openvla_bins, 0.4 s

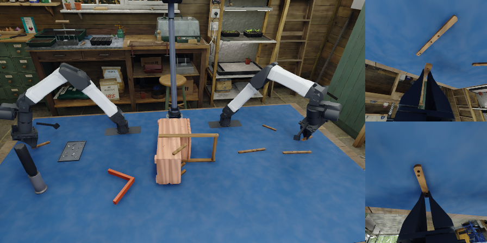R -745 119 1110, -29 89 36, 62 46 -64, 11. L 606 77 1081, 38 59 71, -52 -50 69, 10. Camera 744, 2 -83 -55

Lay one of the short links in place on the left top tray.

128 128 128 128 128 128 23 87 147 71 123 181 170 1
